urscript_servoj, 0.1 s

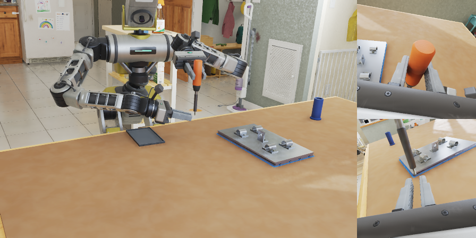R joints 61 30 -70 86 -57 31 -60, 527 56 838, 21 95 -23, 98 -22 -1, 14. L joints 80 29 -65 118 23 -95 69, 540 81 991, 92 -1 -39, -1 -100 0, 30. Torso joints 252. Base. Camera 1709 -435 1285, -88 34 -34, 34 94 4
servoj([1.0625, 0.5178, -1.2139, 1.4928, -0.9969, 0.5446, -1.0532]) # right
rq_move(223) # right
servoj([1.3887, 0.5029, -1.1325, 2.0650, 0.4072, -1.6627, 1.1988]) # left
rq_move(186) # left
set_torso([0.252])
set_base([0.000, 0.000, 0.0000])

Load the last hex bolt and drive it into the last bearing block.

servoj([1.0513, 0.5733, -1.2179, 1.5658, -1.0039, 0.5270, -1.0335]) # right
servoj([1.3653, 0.6293, -1.0676, 2.0875, 0.4876, -1.5334, 1.1086]) # left
rq_move(209) # left
set_base([0.000, 0.000, -0.0001])
